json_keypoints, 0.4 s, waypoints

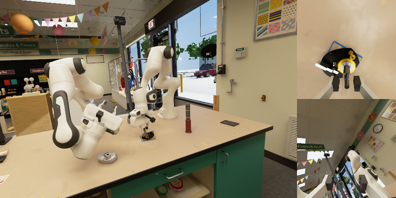R 522 -266 1061, -19 60 78, 43 76 -48, 46. L 388 -29 835, 12 4 -99, 36 -93 0, 26. Camera 1318 -375 1227, -91 38 -18, 40 91 -7
{"right": {"points": [544.3, -337.5, 967.3, 507.3, -290.9, 1076.7, 535.8, -240.3, 1044.6]}, "left": {"points": [373.1, -34.0, 953.6, 396.0, -50.2, 834.6, 379.4, -7.1, 834.6]}}

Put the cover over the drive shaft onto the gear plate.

{"right": {"points": [543.8, -336.9, 967.5, 507.1, -290.3, 1077.0, 535.5, -239.7, 1044.8]}, "left": {"points": [371.1, -34.3, 995.1, 393.9, -50.3, 876.2, 377.2, -7.2, 876.1]}}
